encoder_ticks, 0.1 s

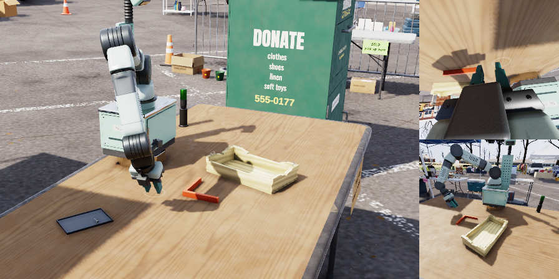R joints 68 60 13 94 1 56 23, 252 -347 74, -7 53 -84, -99 -14 0, 28. Camera 987 -1631 770, -37 87 -34, 92 39 2
2819,2732,2197,3121,2064,2688,2310,28

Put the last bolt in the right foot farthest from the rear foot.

2861,2708,2180,3164,2134,2599,2370,28
